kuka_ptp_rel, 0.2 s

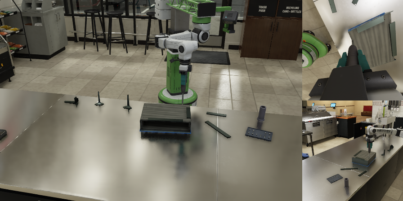R joints 79 90 -83 102 92 -97 -31, 778 -322 246, 1 0 -100, 81 -59 0, 33. Torso joints 381. Base. Camera 2322 -1020 965, -85 26 -45, 30 95 -1

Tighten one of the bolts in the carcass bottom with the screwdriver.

PTP_REL {A1 -0.01, A2 -0.06, A3 -0.05, A4 -0.01, A5 -0.07, A6 0.04, A7 -0.01}
GRIP(1.0)
